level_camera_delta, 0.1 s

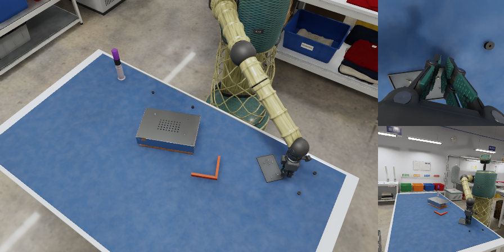R 473 1336 689, 3 100 -1, -21 0 -98, 12. Base. Camera 2132, -1 81 59, 100 1 0

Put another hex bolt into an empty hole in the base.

R489505498500509500500
